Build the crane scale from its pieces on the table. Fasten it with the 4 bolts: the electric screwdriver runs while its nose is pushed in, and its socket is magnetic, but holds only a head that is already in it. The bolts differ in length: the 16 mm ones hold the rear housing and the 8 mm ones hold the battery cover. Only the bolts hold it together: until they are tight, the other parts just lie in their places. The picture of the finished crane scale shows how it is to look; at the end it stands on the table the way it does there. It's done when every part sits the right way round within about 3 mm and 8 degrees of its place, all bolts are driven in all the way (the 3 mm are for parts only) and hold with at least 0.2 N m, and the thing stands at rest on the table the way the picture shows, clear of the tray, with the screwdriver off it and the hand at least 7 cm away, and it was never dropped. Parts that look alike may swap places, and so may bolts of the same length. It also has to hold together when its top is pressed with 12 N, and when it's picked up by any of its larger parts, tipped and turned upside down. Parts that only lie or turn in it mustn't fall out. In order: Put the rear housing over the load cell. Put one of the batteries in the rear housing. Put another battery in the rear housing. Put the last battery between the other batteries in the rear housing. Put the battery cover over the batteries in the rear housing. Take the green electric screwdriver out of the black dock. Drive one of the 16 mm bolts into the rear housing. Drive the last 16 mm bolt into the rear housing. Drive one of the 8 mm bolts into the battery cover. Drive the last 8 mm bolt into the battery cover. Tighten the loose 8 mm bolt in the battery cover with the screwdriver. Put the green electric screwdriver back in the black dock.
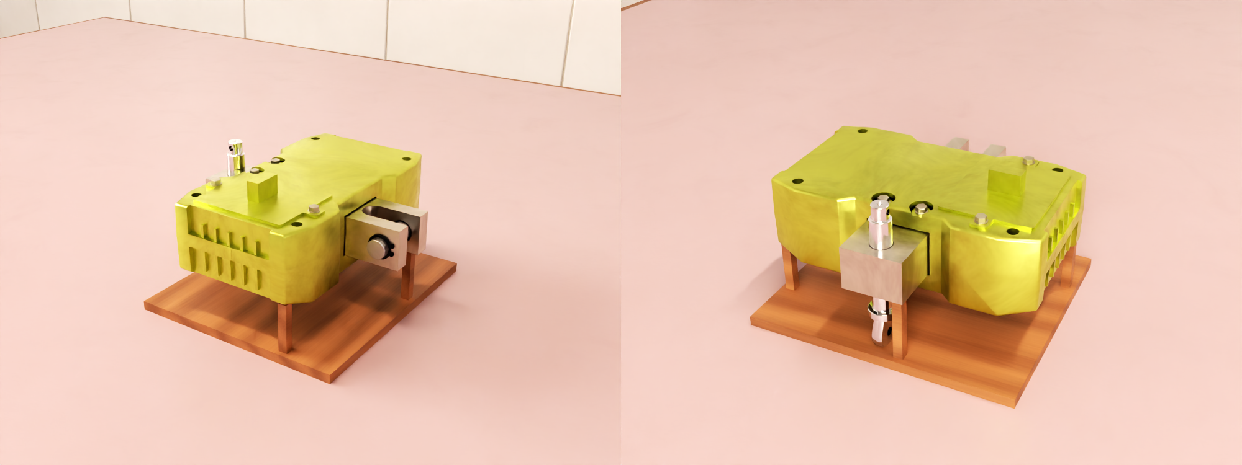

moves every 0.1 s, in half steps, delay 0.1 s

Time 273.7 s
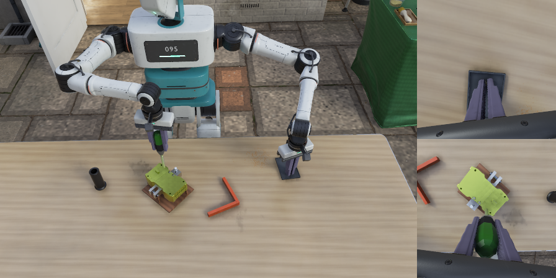C548 R451743458499600501401499516032e380678483 L579790462499600500407499464006e593703533

L497486516500466500500
L497500518501468502500
L500512513501476502500
L500516506500486500500
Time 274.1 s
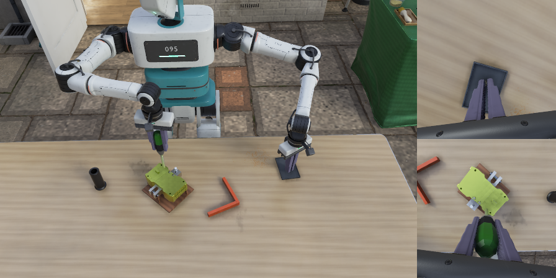C548 R451743458499600501401499516032e380678483 L579788465499600499417499445006e595701535

L499514503500494500507
L498508501
hold
hold
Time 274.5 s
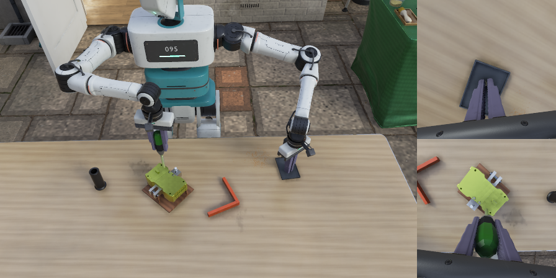C548 R451743458499600501401499516032e380678483 L578791466499600499419499441010e595702536

L502498499
L503490497
L506482494500500500496
L508486487
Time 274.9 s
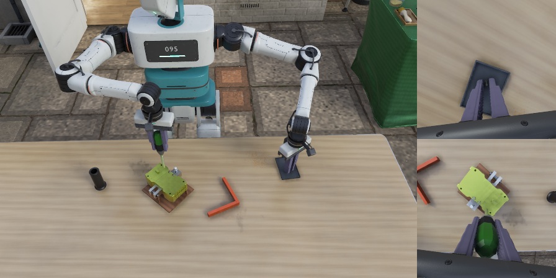C548 R451743458499600501401499516032e380678483 L579789465499600499419499441013e595701536

L511494482e495496485
L507500487
L503500495
hold
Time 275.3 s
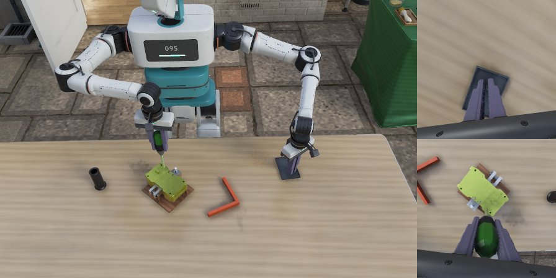C548 R451743458499600501401499516032e380677483 L580788462499600499419499441008e594701534

hold
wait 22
L500502500500492500500
L502506499500478500500
L504508499500478500500
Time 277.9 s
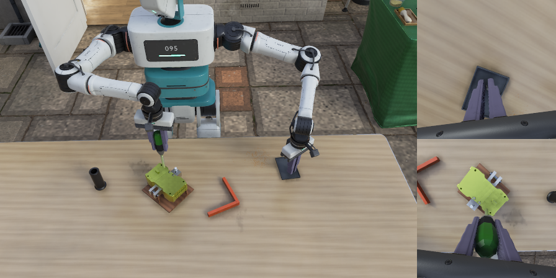C548 R451743458499600501401499516032e380678483 L581788463499600499421499439008e594701534

L502510499500488500500
L500510500
L501508502
hold
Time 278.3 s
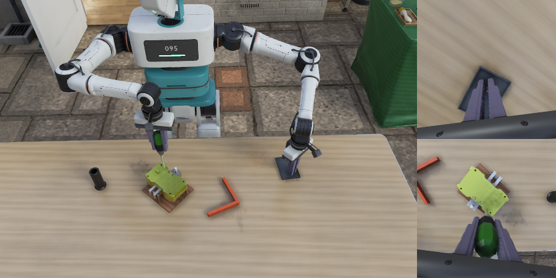C548 R451743458499600501401499516032e380678483 L581790463499600499428499431008e594701534

L500504500
L500504500500500500497
hold
hold
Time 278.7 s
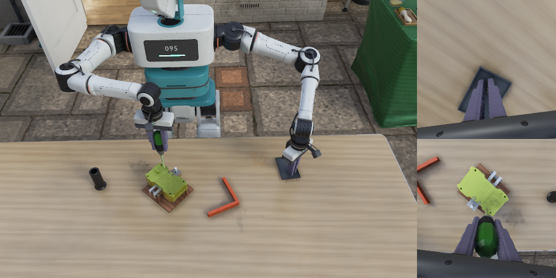C548 R451743458499600501401499516032e380678483 L581791463499600499428499431008e594702533

hold
L498500501500500500497
L497500499
hold
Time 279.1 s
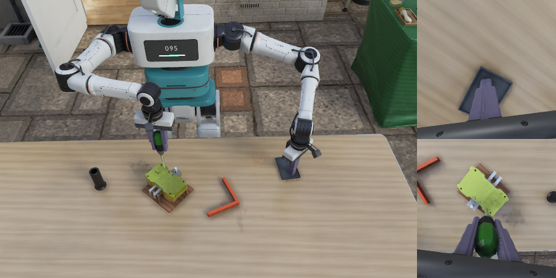C548 R451743458499600501401499516032e380678483 L581791463499600499428499431000e594702534

R500498500 L500500500
hold
hold
hold
